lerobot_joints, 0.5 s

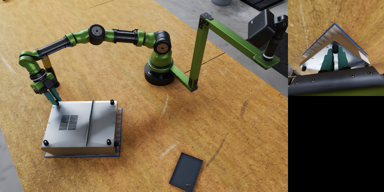R joints 32 74 65 39 -75 118 -149, 547 -54 94, -16 42 -89, -92 -38 -2, 16. Camera 634 804 997, -36 -55 -75, -83 56 -1
{"j1.pos": 31.8, "j2.pos": 74.3, "j3.pos": 65.2, "j4.pos": 38.8, "j5.pos": -75.0, "j6.pos": 117.6, "j7.pos": -148.7, "grip.pos": 17}

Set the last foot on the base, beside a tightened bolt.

{"j1.pos": 32.0, "j2.pos": 74.4, "j3.pos": 65.2, "j4.pos": 39.1, "j5.pos": -74.9, "j6.pos": 117.2, "j7.pos": -148.4, "grip.pos": 0}
